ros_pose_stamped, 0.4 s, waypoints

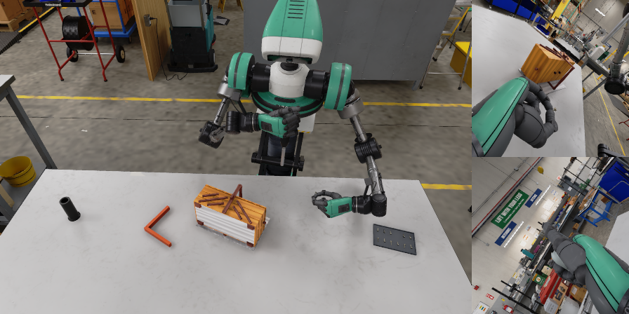R 443 85 486, -62 76 19, 78 62 8, 0, tips 67 95 79, 21 37 76, 5 33 69, -11 32 66, -29 45 74. L 457 183 127, -58 -75 -30, -79 61 0, 0, tips 18 -41 106, 19 -53 107, 6 -45 63, -10 -43 56, -22 -42 51. Base. Camera 1273 101 1053, -70 -19 -69, -26 97 -1
right_pose: {position: {x: 0.4425, y: 0.0846, z: 0.4862}, orientation: {x: -0.248, y: -0.586, z: -0.358, w: 0.683}}
right_gripper: {position: 0.0000}
right_thumb: {thumb_x: 0.0666, thumb_y: 0.0954, thumb_z: 0.0789}
right_index: {index_x: 0.0213, index_y: 0.0366, index_z: 0.0760}
right_middle: {middle_x: 0.0047, middle_y: 0.0329, middle_z: 0.0687}
right_ring: {ring_x: -0.0113, ring_y: 0.0320, ring_z: 0.0656}
right_little: {little_x: -0.0288, little_y: 0.0449, little_z: 0.0739}
left_pose: {position: {x: 0.4565, y: 0.1833, z: 0.1270}, orientation: {x: 0.356, y: -0.725, z: 0.259, w: 0.530}}
left_gripper: {position: 0.0000}
left_thumb: {thumb_x: 0.0178, thumb_y: -0.0407, thumb_z: 0.1056}
left_index: {index_x: 0.0190, index_y: -0.0533, index_z: 0.1073}
left_middle: {middle_x: 0.0062, middle_y: -0.0449, middle_z: 0.0628}
left_ring: {ring_x: -0.0099, ring_y: -0.0434, ring_z: 0.0557}
left_little: {little_x: -0.0217, little_y: -0.0416, little_z: 0.0507}
base: {forward: 0.0000, left: 0.0000, turn_left: 0.000}

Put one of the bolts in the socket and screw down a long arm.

right_pose: {position: {x: 0.4426, y: 0.0849, z: 0.4870}, orientation: {x: -0.250, y: -0.587, z: -0.356, w: 0.683}}
right_thumb: {thumb_x: 0.0644, thumb_y: 0.0957, thumb_z: 0.0795}
right_index: {index_x: 0.0219, index_y: 0.0375, index_z: 0.0708}
right_middle: {middle_x: 0.0047, middle_y: 0.0339, middle_z: 0.0647}
right_ring: {ring_x: -0.0115, ring_y: 0.0332, ring_z: 0.0623}
right_little: {little_x: -0.0289, little_y: 0.0451, little_z: 0.0720}
left_pose: {position: {x: 0.4807, y: 0.0979, z: 0.1479}, orientation: {x: 0.333, y: -0.608, z: 0.348, w: 0.631}}
left_thumb: {thumb_x: 0.0182, thumb_y: -0.0451, thumb_z: 0.1030}
left_index: {index_x: 0.0196, index_y: -0.0496, index_z: 0.1048}
left_middle: {middle_x: 0.0062, middle_y: -0.0442, middle_z: 0.0635}
left_ring: {ring_x: -0.0101, ring_y: -0.0437, ring_z: 0.0555}
left_little: {little_x: -0.0212, little_y: -0.0414, little_z: 0.0509}
base: {forward: -0.0001, left: 0.0001, turn_left: 0.000}
